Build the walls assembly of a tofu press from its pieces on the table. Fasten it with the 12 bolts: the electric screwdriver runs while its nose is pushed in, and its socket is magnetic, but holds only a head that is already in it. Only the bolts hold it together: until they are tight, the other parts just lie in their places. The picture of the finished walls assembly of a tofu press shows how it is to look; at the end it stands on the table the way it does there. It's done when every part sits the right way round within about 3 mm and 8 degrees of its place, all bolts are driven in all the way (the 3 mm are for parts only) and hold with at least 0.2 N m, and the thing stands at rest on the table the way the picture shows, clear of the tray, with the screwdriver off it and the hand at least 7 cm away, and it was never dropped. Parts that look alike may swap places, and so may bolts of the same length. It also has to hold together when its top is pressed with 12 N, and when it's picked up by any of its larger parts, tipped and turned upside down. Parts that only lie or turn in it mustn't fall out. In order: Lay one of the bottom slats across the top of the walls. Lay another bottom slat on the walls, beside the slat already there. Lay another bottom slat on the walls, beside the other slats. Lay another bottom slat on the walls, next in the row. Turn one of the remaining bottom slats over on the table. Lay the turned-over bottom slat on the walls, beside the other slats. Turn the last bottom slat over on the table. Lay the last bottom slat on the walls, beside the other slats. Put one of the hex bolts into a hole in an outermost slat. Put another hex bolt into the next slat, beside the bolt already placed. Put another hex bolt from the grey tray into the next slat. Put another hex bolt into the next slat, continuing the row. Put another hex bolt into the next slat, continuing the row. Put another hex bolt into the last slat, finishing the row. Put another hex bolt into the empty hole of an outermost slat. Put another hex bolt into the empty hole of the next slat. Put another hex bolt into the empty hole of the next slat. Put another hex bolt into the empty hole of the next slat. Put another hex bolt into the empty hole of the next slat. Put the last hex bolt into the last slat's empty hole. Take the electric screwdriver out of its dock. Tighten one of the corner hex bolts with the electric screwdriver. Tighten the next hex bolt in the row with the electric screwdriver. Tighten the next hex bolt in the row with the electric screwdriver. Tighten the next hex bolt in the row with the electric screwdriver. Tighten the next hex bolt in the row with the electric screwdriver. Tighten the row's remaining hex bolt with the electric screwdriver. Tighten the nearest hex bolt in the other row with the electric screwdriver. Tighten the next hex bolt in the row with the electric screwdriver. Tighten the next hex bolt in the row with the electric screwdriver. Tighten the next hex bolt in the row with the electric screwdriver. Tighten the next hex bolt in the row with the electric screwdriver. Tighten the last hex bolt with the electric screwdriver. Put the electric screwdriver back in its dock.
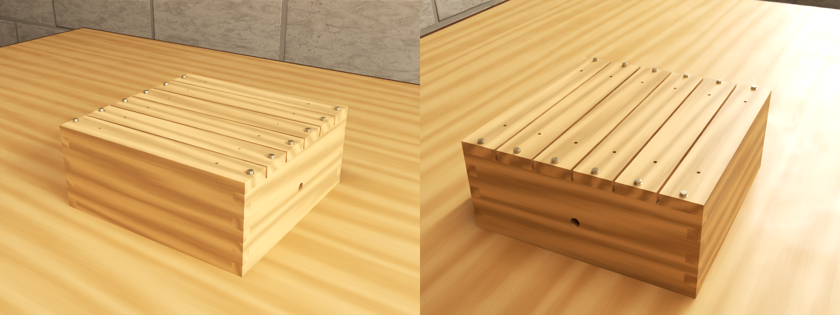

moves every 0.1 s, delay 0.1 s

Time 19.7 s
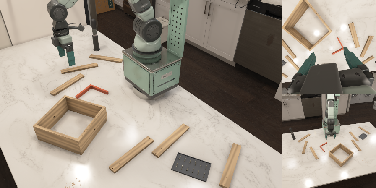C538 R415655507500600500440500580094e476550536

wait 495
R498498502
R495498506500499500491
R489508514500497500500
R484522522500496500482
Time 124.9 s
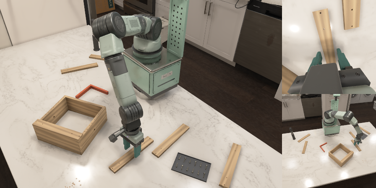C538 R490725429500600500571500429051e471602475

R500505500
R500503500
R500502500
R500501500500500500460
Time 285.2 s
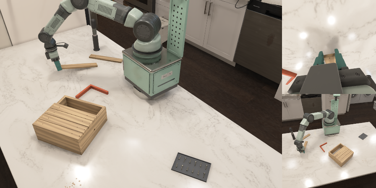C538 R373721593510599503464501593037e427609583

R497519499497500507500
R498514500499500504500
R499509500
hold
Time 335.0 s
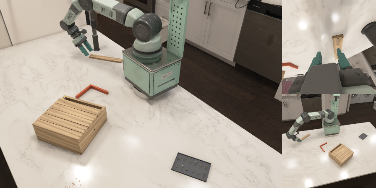C538 R416717637553584484530499595051e434619602

R505513521
R502511510
R501507503500500500500
R500502501
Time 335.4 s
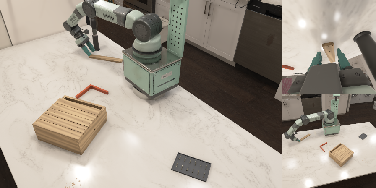C538 R418722642553583483530501595051e436627606

hold
hold
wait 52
R500502500500500500497
R500506500500501499507
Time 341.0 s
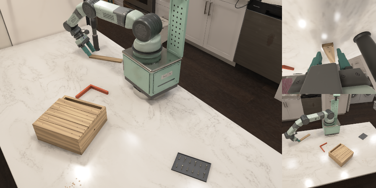C538 R418722643553583483530501595051e436627606

R500509499500501499507
R500510500
R500508500
R500506500
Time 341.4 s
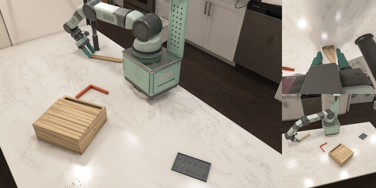C538 R418725642554582482531500595047e436631607

R499503500
hold
hold
R500500500500500500497
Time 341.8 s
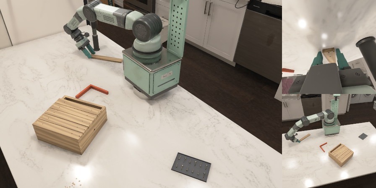C538 R418727642554582482531500595046e436633607

hold
hold
R500500500500500500497
hold
R500500500500500500497
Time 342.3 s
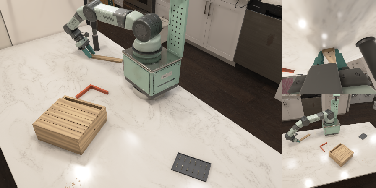C538 R418727642554583482531500595040e436633607

hold
R500500500500500500497
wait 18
R500497500501500501500
R500490500501500503500
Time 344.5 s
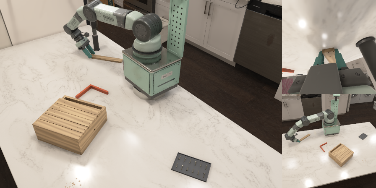C538 R418727642554583482531500595037e436633607

R498480501502500506500
R495471501503500510500
R492464501504500514500
R490461502505500516500
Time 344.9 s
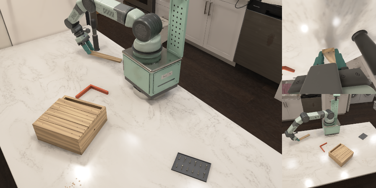C538 R416717643544589486531500595037e437619606

R488460503506500518500
R488464504505500518500
R488466504505500518500
R489469504505500518500
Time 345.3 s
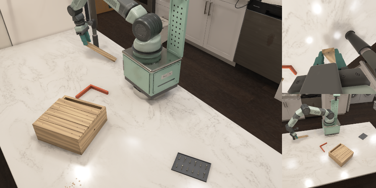C538 R412701644519598494531500595037e444595603

R488470505506500518500
R488470505506500518500
R488470504505500518500
R487471504505500518500
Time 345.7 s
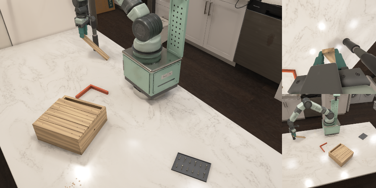C538 R406688646492600503531499595037e455579601

R487474504505500518500
R488476503505500518500
R489477503505500517500
R490480502504500515500
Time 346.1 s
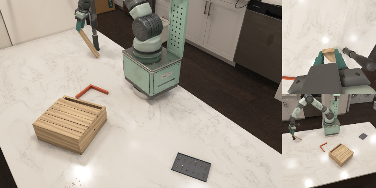C538 R401677648466593511531500595037e467570601

R493482502503500513500
R495487502502500509500
R497492501502500505500
hold
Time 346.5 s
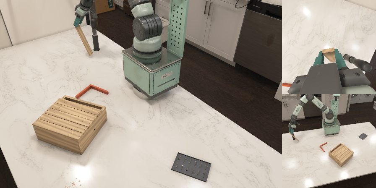C538 R398671649452586516531500595037e476566604

R500499500
hold
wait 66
R496499502500500502500
R490497504501500504500
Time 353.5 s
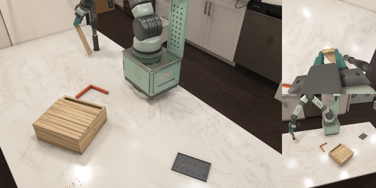C538 R398670649451586516531500595037e477566604

R482496507502499507500
R473494508503499511500
R473497508504500514500
R477501506505500516500
